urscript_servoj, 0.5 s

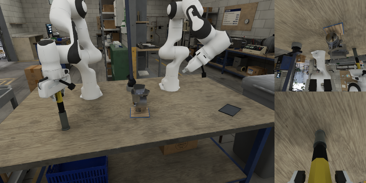R joints 32 -11 -50 147 -13 41 -72, 481 -489 968, 0 0 -100, 90 -43 0, 46. L joints 15 -4 -15 130 35 84 42, 471 248 1061, -40 -58 -71, 82 -57 0, 11. Camera 1311 -239 1325, -89 20 -40, 22 98 -1
servoj([0.5636, -0.1852, -0.8750, 2.5636, -0.2205, 0.7123, -1.2651]) # right
rq_move(108) # right
servoj([0.2534, -0.0709, -0.2579, 2.2732, 0.6141, 1.4727, 0.7349]) # left
rq_move(221) # left

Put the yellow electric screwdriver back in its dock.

servoj([0.5590, -0.3104, -0.8549, 2.5179, -0.3111, 0.8580, -1.1937]) # right
